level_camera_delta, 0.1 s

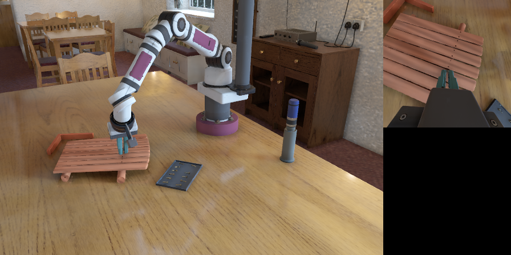R -229 501 947, -16 87 47, 92 -3 38, 6. Camera 550, -1 41 91, 100 1 0

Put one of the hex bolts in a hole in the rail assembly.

R499500499500500500494
